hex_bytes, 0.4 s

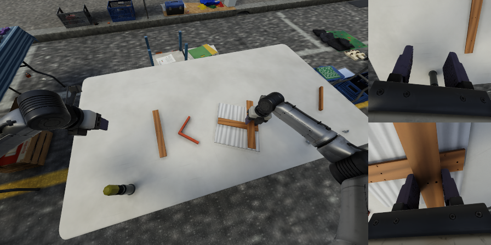R 378 606 330, 0 100 0, 98 0 -21, 38. L -329 411 208, 0 96 27, 100 0 0, 52. Base. Head 0 62. Camera 675, 0 88 47, 100 0 0

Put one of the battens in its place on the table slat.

8039168787DE7E981DFFF800800800800800800727800800800800800
